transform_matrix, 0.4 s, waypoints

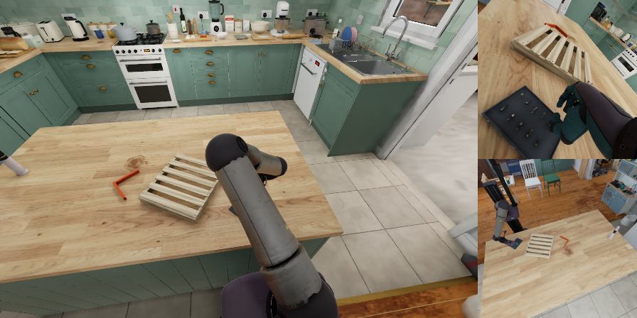R 522 53 31, -9 10 -99, 53 85 4, 4, tips 17 33 106, 18 61 108, 6 43 74, -9 41 65, -21 39 59. Base. Camera 23 144 768, 70 -9 -71, -13 -99 0
matrix: -0.847 0.525 -0.086 0.522 0.517 0.850 0.097 0.053 0.124 0.038 -0.992 0.031; gripper: 0.004; thumb: 0.017 0.033 0.106; index: 0.018 0.061 0.108; middle: 0.006 0.043 0.074; ring: -0.009 0.041 0.065; little: -0.021 0.039 0.059
base: 0.000 0.000 0.000

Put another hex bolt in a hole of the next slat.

matrix: -0.999 0.038 -0.007 0.486 0.038 0.999 0.037 0.032 0.009 0.037 -0.999 0.021; thumb: 0.018 0.033 0.106; index: 0.018 0.062 0.107; middle: 0.006 0.044 0.074; ring: -0.010 0.041 0.065; little: -0.021 0.039 0.060
